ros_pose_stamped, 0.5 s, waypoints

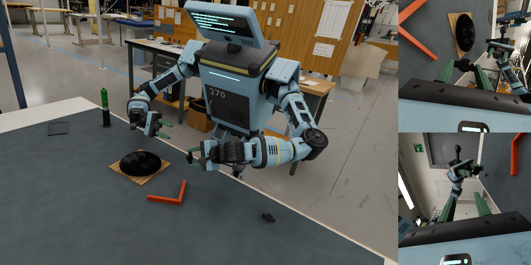R 477 -53 951, 1 100 1, 26 1 -97, 44. L 519 113 913, -1 -85 -52, -36 -48 80, 48. Base. Camera 1191 592 1466, -73 -50 -47, -60 79 10
right_pose: {position: {x: 0.4766, y: -0.0533, z: 0.9513}, orientation: {x: -0.697, y: -0.089, z: -0.095, w: 0.705}}
right_gripper: {position: 0.0435}
left_pose: {position: {x: 0.5188, y: 0.1132, z: 0.9128}, orientation: {x: 0.857, y: -0.163, z: 0.086, w: 0.481}}
left_gripper: {position: 0.0480}
base: {forward: 0.0000, left: 0.0000, turn_left: 0.000}

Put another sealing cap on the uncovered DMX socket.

right_pose: {position: {x: 0.4760, y: -0.0481, z: 0.9513}, orientation: {x: -0.698, y: -0.089, z: -0.095, w: 0.705}}
left_pose: {position: {x: 0.4931, y: 0.0573, z: 0.9372}, orientation: {x: 0.746, y: 0.180, z: -0.157, w: 0.622}}
left_gripper: {position: 0.0380}
